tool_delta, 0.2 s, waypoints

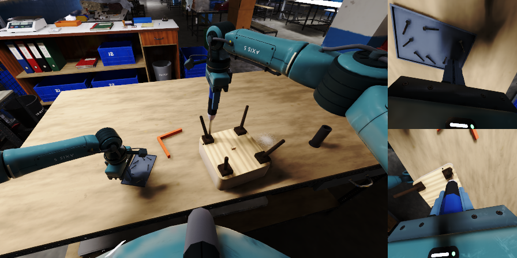R 70 317 476, -1 100 1, -14 -1 99, 31. L -254 560 329, 0 100 0, -7 0 -100, 2. Base. Head 2 43. Camera 575, 0 68 73, 100 0 0

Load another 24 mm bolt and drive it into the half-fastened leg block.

R499500507501501500469 L500499502500500500503 B500500500 E501500
